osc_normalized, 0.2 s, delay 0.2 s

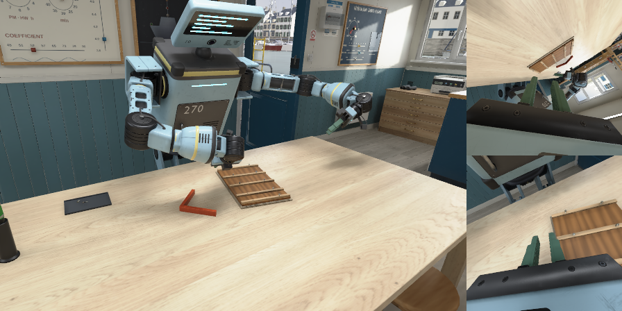R 337 -57 856, -76 20 -62, 26 96 -1, 20. L 466 456 960, -17 -81 -56, 58 -54 60, 28. Base. Camera 1241 -632 1321, -76 54 -37, 57 82 3

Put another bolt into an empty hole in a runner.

[-0.051, -0.183, -0.019, -0.002, -0.015, -0.108, 0.45, 0.000, 0.000, 0.000, 0.000, 0.000, 0.000, 0.49, 0.000, 0.000, 0.000]
